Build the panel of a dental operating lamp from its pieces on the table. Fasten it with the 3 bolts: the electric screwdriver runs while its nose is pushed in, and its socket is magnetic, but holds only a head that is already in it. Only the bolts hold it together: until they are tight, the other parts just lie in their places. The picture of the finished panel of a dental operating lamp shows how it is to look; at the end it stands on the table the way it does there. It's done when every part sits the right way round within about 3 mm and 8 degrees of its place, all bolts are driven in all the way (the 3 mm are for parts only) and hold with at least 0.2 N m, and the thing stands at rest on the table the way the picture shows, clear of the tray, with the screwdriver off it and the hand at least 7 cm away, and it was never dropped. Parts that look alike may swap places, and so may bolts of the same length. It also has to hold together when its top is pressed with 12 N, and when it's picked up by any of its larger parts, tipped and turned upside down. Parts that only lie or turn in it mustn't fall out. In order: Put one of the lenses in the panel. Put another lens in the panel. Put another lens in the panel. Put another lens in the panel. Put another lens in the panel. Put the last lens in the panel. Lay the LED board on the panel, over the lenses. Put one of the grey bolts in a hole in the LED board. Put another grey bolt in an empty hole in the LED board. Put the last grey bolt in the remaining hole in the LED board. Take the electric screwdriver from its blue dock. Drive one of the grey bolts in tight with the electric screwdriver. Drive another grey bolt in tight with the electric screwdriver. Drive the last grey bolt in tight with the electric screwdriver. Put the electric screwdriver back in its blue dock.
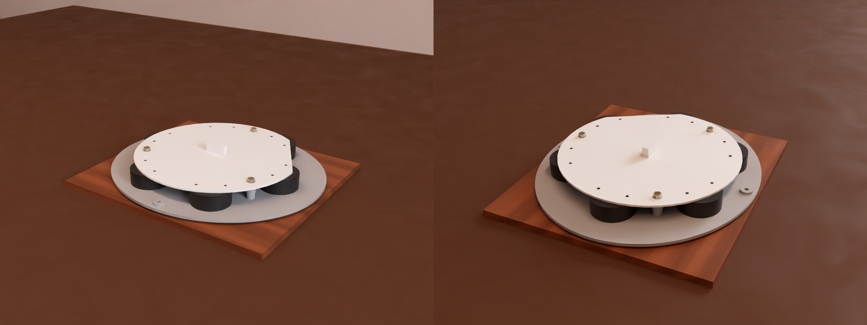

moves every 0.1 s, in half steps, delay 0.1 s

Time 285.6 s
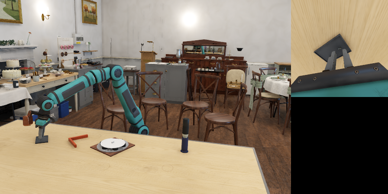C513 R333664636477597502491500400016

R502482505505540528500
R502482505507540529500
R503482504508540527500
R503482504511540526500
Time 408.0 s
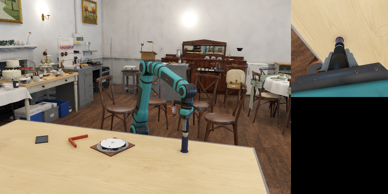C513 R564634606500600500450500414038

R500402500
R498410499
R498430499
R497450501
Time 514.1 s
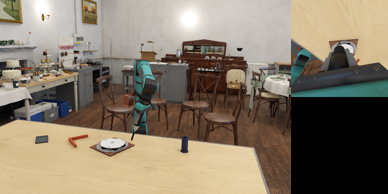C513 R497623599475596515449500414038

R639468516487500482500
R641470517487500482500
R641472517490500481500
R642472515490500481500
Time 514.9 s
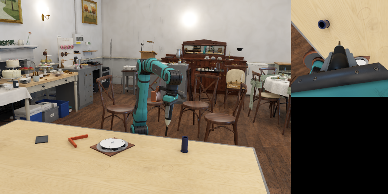C513 R542615604494600503450500414038

R620490510494500490500
R594502508
R563514505
R533532502
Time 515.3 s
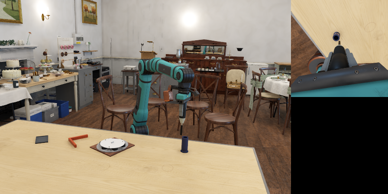C513 R559614605499600500450499414038

R513554500
R503574499
R499586502
R499582502
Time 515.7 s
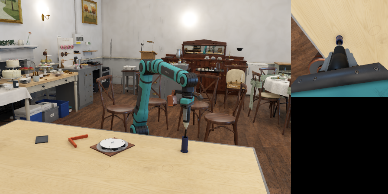C513 R564624605500600500449500414038

R499566502
R499548502
R498532504
R499522502
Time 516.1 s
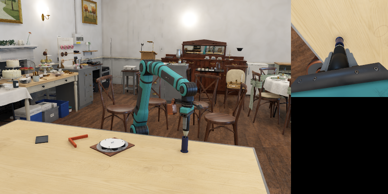C513 R564636605500600500449500414038

R499518502
R497514501
hold
hold
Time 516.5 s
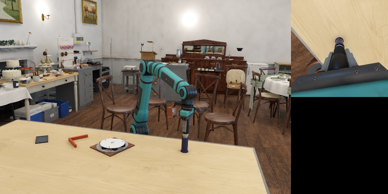C513 R564639605499600500449499414038

hold
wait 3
R502500501499500497520
hold
hold
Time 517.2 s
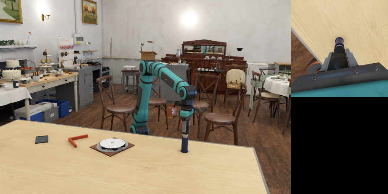C513 R564639605500600500449500414058

R499498502
R496494503
R496486503
R499472502
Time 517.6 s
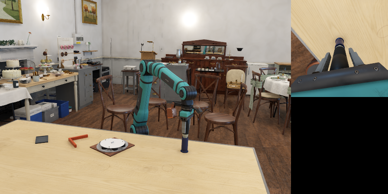C513 R564639605500600500449500414058

R499450502
R500428500
R499406502
R499396502
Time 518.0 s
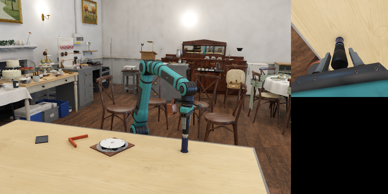C513 R564629605500600500449500414058

R499398502
R499414502
R499436502
R499458502
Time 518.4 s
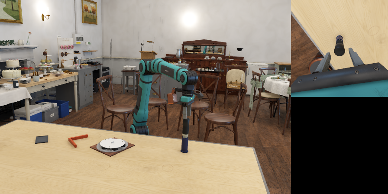C513 R564615605500600500449500414058

hold
hold
hold
hold
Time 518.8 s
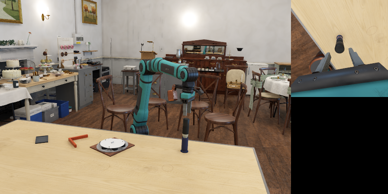C513 R564612605500600500449500414058

hold
hold
hold
hold
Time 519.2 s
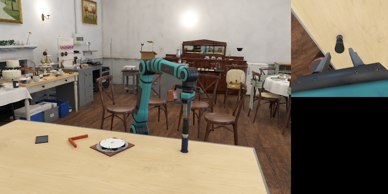C513 R564612605500600500449500414058

hold
hold
hold
hold
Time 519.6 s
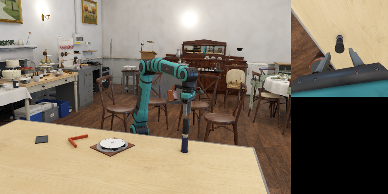C513 R564612605500600500449500414058

done
